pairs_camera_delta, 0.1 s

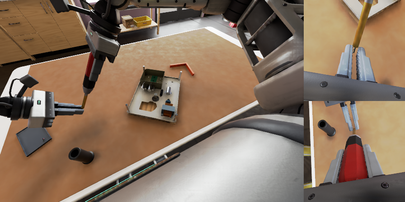R -182 -85 322, -51 71 49, -50 -70 51, 31. L -272 33 395, 63 11 77, 50 70 -51, 9. Base. Head -25 54. Camera 1249, 0 -59 -81

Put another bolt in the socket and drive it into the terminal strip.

R: position x=-1 y=+2 z=+1 grip=-31 | L: position x=+2 y=-2 z=-2 rotation rx=+0.5 ry=+0.4 rz=-0.2 grip=+7 | base forward=+0 left=+0 turn_left=+0.0 | head pan=+0.1 tilt=+0.0
